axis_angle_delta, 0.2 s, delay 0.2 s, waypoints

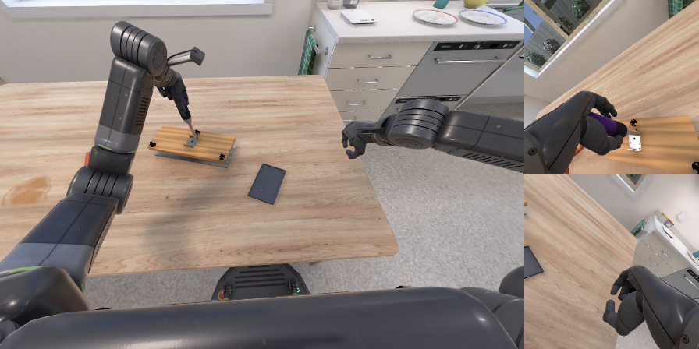R 441 -286 143, 0 0 -100, 100 0 0, 2, tips 18 34 107, 18 60 108, 7 43 74, -10 40 66, -21 39 60. L 604 214 203, -3 2 -100, -98 -20 2, 35, tips 14 -21 124, 24 -71 126, 6 -71 125, -10 -41 70, -21 -39 59. Base. Head -3 53. Camera 105 -6 561, 53 -3 -84, -6 -100 0

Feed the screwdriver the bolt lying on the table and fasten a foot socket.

right position: 0.0 0.0 0.0; gripper: 0.3; thumb: 0.0 0.1 0.0; index: -0.1 0.1 0.0; middle: 0.0 0.0 -0.1; ring: 0.0 0.0 0.0; little: 0.0 0.0 0.0
left position: 0.0 -0.1 -0.4; rotation: 0.24 -0.87 -0.42 0.5; gripper: 3.3; thumb: 0.1 -0.3 0.0; index: 0.0 0.0 -0.1; middle: 0.0 0.0 0.0; ring: 0.0 0.1 -0.1; little: -0.1 0.0 0.0
base: 0.0 0.0 0.0
